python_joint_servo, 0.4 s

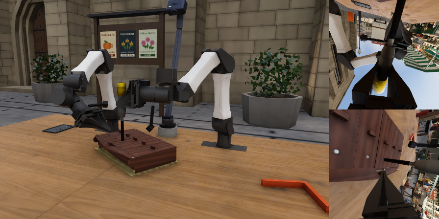R joints 10 16 103 44 40 17, 375 -103 114, 5 78 -62, -3 62 78, 2. L joints 31 6 124 -41 34 1, 367 -48 218, 5 -100 2, 100 5 0, 29. Camera 1119 433 368, -91 -37 -19, -38 93 1
right.servo_j([0.178, 0.273, 1.802, 0.772, 0.703, 0.305])
right.gripper.move(0.002)
left.servo_j([0.536, 0.097, 2.166, -0.721, 0.589, 0.020])
left.gripper.move(0.029)

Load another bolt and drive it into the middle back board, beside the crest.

right.gripper.move(0.000)
left.servo_j([0.536, 0.107, 2.166, -0.722, 0.589, 0.020])
left.gripper.move(0.024)
